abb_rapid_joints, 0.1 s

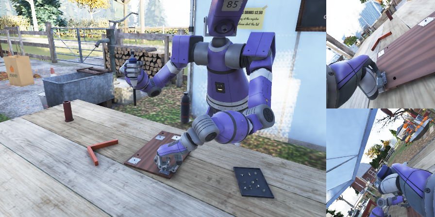R joints 34 42 16 123 112 -47 45, 458 -179 329, -1 100 9, 100 0 8, 0, tips 35 65 102, 20 37 68, 5 37 68, -9 33 63. L joints 76 17 -34 70 61 -65 -50, 635 50 7, 17 -7 -98, -37 92 -13, 0, tips 18 -40 105, 19 -56 107, 6 -45 63, -10 -43 56. Torso joints 352. Base. Camera 1186 430 498, -77 -54 -35, -58 82 0
T_ROB_R: MoveAbsJ [34.3,41.9,16.3,123.0,112.1,-46.7,44.6], vmax, fine, tool0;
T_ROB_R: g_MoveTo 0.0;
T_ROB_R: Set_thumb [34.6,65.3,101.7];
T_ROB_R: Set_index [19.8,37.5,68.3];
T_ROB_R: Set_middle [5.5,36.6,67.8];
T_ROB_R: Set_ring [-9.2,33.1,62.6];
T_ROB_L: MoveAbsJ [75.7,16.7,-33.6,69.8,61.4,-64.6,-50.0], vmax, fine, tool0;
T_ROB_L: g_MoveTo 0.0;
T_ROB_L: Set_thumb [18.4,-39.9,105.0];
T_ROB_L: Set_index [19.3,-55.6,107.4];
T_ROB_L: Set_middle [6.2,-44.9,62.8];
T_ROB_L: Set_ring [-10.1,-43.0,55.5];
Set_torso [352.5];
Set_base [0.0,0.0,0.0];

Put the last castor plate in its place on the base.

T_ROB_R: MoveAbsJ [34.4,42.2,16.2,123.1,112.0,-46.7,44.8], vmax, fine, tool0;
T_ROB_R: Set_thumb [33.5,69.9,98.8];
T_ROB_R: Set_index [21.3,44.4,58.2];
T_ROB_R: Set_middle [6.3,43.5,57.8];
T_ROB_R: Set_ring [-10.5,43.1,53.7];
T_ROB_L: MoveAbsJ [75.4,17.0,-34.2,71.0,60.2,-64.2,-50.0], vmax, fine, tool0;
T_ROB_L: Set_thumb [19.4,-44.9,103.0];
T_ROB_L: Set_index [19.7,-51.0,104.9];
T_ROB_L: Set_middle [6.2,-44.6,62.9];
T_ROB_L: Set_ring [-10.1,-42.8,55.7];
